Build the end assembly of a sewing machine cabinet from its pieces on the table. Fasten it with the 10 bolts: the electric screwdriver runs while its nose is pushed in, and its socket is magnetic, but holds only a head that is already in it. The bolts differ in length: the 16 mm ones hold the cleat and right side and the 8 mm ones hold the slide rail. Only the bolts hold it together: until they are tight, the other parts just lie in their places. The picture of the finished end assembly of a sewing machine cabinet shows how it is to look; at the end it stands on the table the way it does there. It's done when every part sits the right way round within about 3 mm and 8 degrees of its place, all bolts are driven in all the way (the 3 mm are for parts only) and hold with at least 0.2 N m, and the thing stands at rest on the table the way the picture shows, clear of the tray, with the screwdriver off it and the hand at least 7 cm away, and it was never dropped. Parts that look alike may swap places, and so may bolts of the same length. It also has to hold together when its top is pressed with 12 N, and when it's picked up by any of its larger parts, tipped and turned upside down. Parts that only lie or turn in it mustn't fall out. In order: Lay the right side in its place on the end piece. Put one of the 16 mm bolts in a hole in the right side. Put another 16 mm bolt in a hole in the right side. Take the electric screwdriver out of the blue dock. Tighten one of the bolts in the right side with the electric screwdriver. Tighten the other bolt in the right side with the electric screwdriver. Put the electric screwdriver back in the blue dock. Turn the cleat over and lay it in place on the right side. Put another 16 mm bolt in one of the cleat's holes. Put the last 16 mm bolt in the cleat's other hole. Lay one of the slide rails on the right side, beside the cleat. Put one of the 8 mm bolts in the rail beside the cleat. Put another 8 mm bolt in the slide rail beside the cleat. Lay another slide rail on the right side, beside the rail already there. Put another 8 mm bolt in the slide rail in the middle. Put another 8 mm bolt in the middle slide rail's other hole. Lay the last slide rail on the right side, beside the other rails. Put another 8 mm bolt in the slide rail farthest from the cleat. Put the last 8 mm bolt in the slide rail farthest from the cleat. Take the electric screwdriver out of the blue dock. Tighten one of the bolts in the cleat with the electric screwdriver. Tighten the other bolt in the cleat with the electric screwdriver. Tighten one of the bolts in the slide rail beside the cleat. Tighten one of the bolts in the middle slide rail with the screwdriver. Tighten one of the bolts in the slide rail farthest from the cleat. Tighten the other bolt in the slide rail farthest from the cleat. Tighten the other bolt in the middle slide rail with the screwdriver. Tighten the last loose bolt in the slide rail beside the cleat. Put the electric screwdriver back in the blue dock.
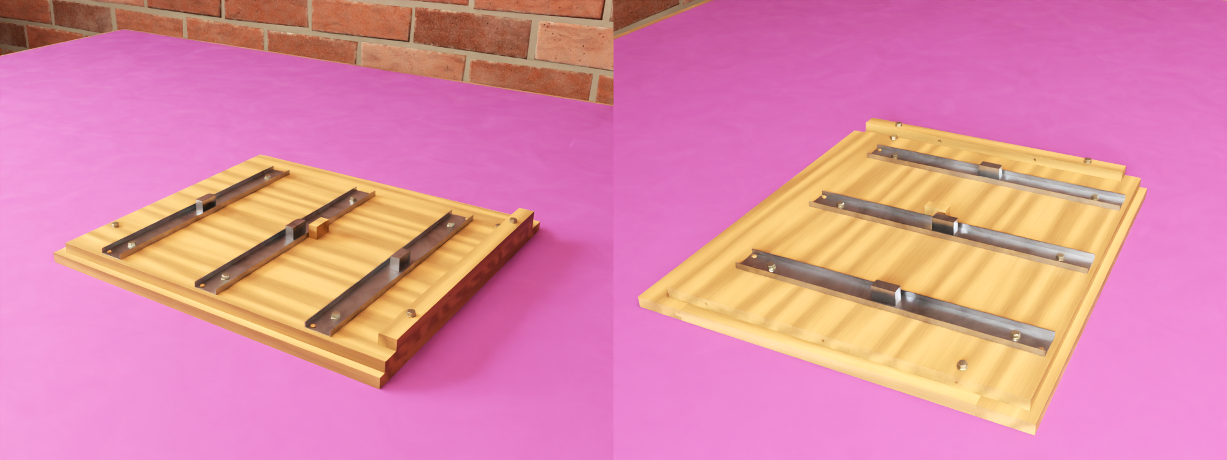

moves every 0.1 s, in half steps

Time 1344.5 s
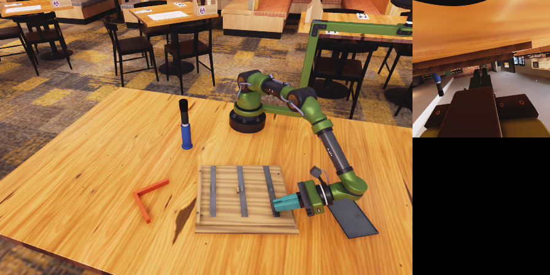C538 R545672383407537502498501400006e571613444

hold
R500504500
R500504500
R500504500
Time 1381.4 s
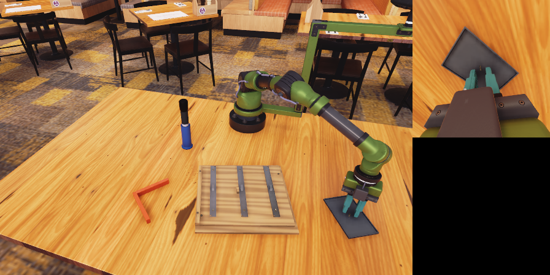C538 R606682383495599490414501551022e559600444

R501504503
R502502501
hold
R500502500500500500478
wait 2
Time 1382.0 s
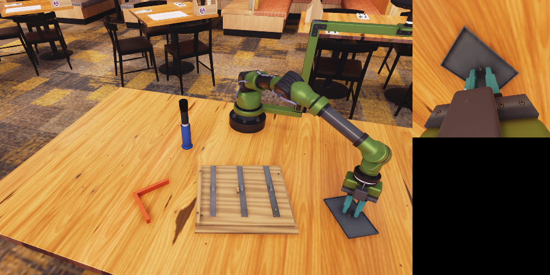C538 R606682384495599490414500552019e559601443

hold
hold
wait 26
R500498500
R498490499
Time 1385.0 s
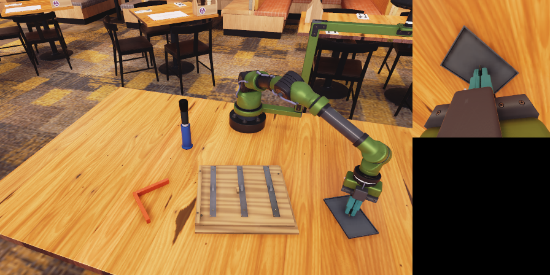C538 R606682384495599490414501552006e559601443

R497480501501498503500
R489472507503490506500
R480470514506480513500
R468472523510468519500
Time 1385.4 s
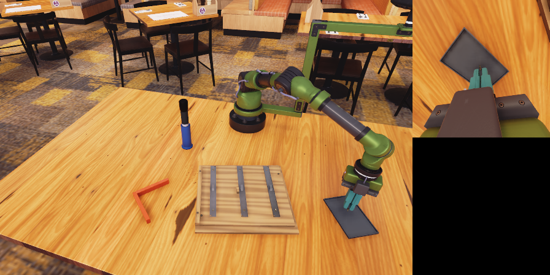C538 R603676386489599492410494542006e559597445

R459476532514458524500e495480509
R450478536518452529500
R449482537522452531500
R451484541522450531500
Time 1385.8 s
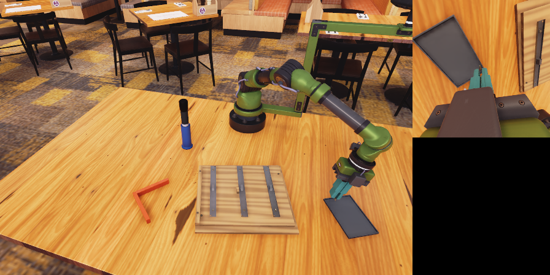C538 R593672393471596498405471507006e558593447

R449484540524450530500
R448486539527452529500
R447486541529454530500
R447488541530454531500
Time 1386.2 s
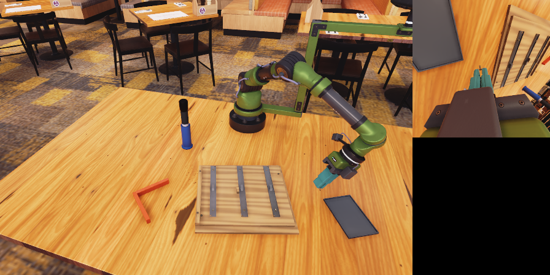C538 R581668402451587502417454467006e559588450

R447490541531456530500
R447492541534458529500
R447494541537458528500
R445496540539460529500e502490508
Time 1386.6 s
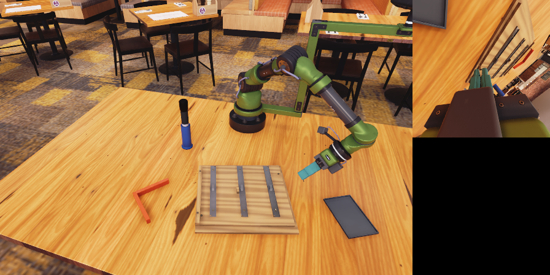C538 R570667411433574504444453432006e561584454

R444496542539462529500
R444496542541464528500
R446498543543466529500
R444500542545468530500
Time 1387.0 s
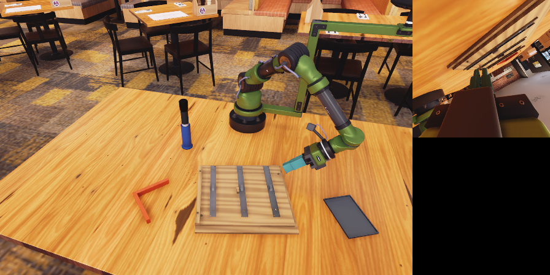C538 R558666420418557504474469409006e562582455

R444502542546470529500
R449506540543474525500
R457514535538478522500
R469520526528486516500
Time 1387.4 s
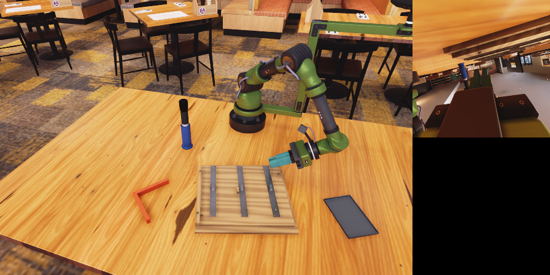C538 R547668427408540503495495400006e564583456

R479522516517492510500
R489520507509496505500
R496514502e496512491
hold
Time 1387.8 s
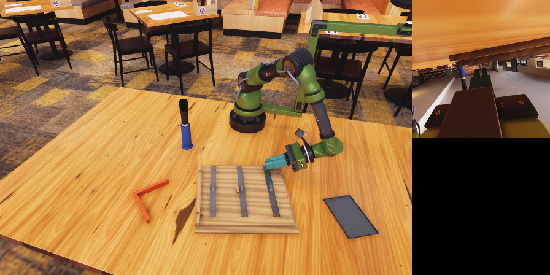C538 R545672429407537502498501400006e565586454

hold
hold
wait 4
R500502500
hold
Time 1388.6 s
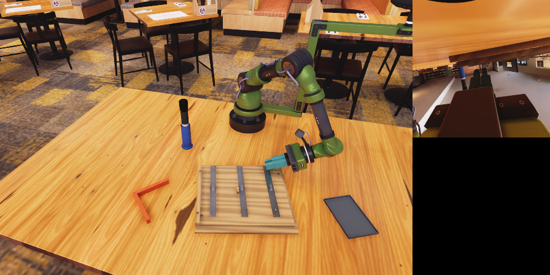C538 R545672429407537503497500400006e565586453

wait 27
R500502500
R501504498
R501506498
R501504498
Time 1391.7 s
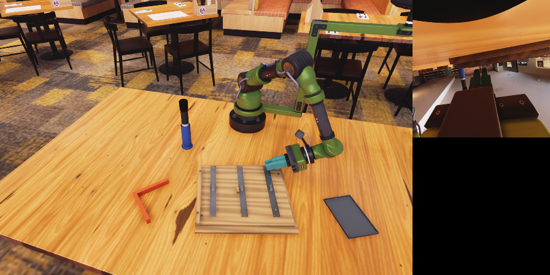C538 R546673429407537503497500400006e565587453

R500504500
R500504500
R500504500
hold
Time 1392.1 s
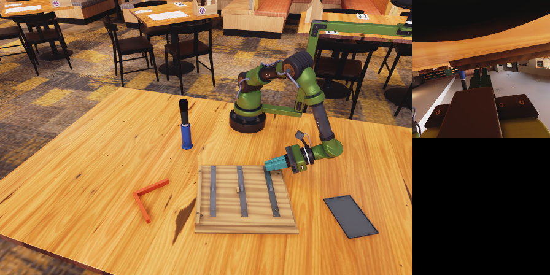C538 R546674428407537503497500400006e565588453

hold
hold
hold
hold
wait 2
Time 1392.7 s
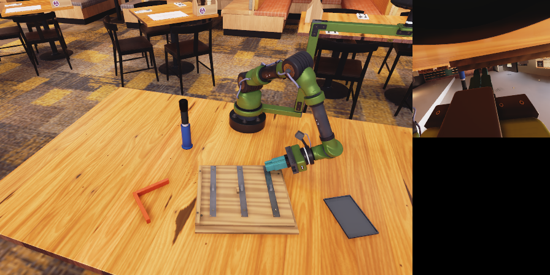C538 R546674428407537503497500400006e565588453

hold
hold
hold
hold
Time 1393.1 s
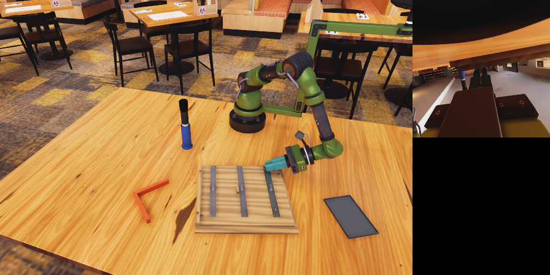C538 R546674428407537503497500400006e565588453

hold
hold
hold
hold
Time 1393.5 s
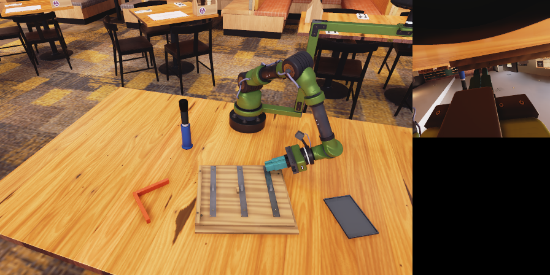C538 R546674428407537503497500400006e565588453

R500502500
hold
R500504500
hold
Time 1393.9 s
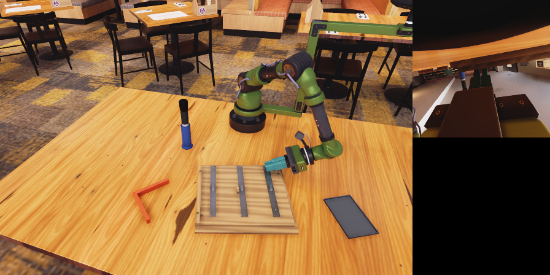C538 R546674428407537503497500400006e565588453

R500502500
hold
R500502500
hold
R501502498
hold
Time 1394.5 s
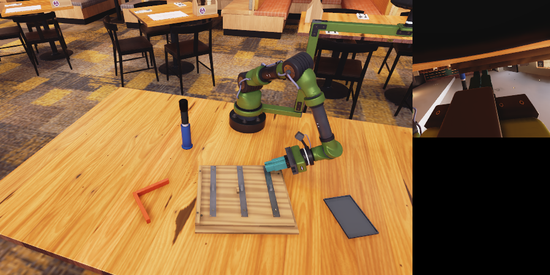C538 R546675429407536503497501400006e566588452

hold
hold
hold
hold
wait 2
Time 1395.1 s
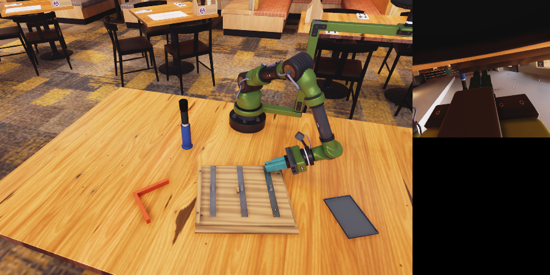C538 R546675429407536503497501400006e566588452

hold
hold
hold
hold
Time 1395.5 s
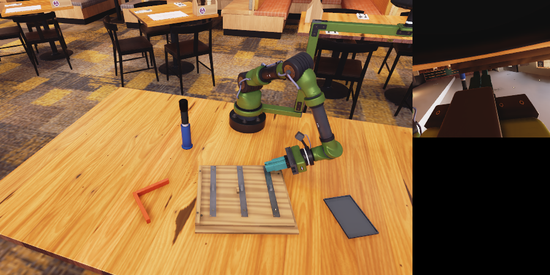C538 R546675429407536503497501400006e566588452

hold
hold
R501502498498498499516
hold
